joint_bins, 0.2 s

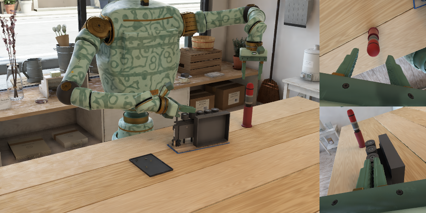R joints 44 42 -59 105 120 -36 126, 463 -21 145, 18 95 -26, 98 -19 -1, 6. L joints 120 63 -111 113 129 -102 39, 450 314 231, 0 1 -100, -65 -76 -1, 56. Torso joints 296. Base. Camera 1655 -979 680, -78 53 -32, 56 83 1

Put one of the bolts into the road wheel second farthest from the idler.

128 128 128 128 129 128 127 50 128 128 128 128 128 128 128 129 128 128 128 128
